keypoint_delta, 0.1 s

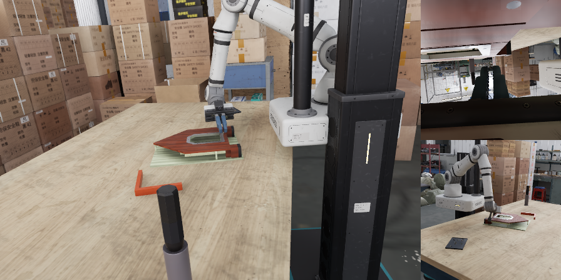R 18 351 1064, 10 40 -91, 99 0 11, 6. Base. Camera 427, -3 34 94, 100 8 0

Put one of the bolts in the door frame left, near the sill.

R494501490505500501496500500 B500500500
